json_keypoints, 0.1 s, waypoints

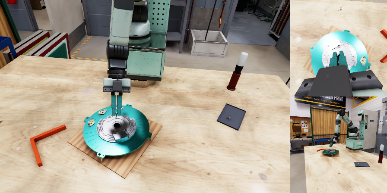R 434 -36 129, 57 6 -82, 24 -97 10, 8. Camera 916 107 600, -78 -6 -62, -11 99 3
{"arm": {"points": [365.3, -43.2, 227.5, 430.3, -22.6, 127.8, 437.2, -49.8, 130.6]}}

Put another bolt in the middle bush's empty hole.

{"arm": {"points": [365.0, -52.7, 236.8, 410.3, -38.8, 126.1, 417.8, -57.3, 128.7]}}
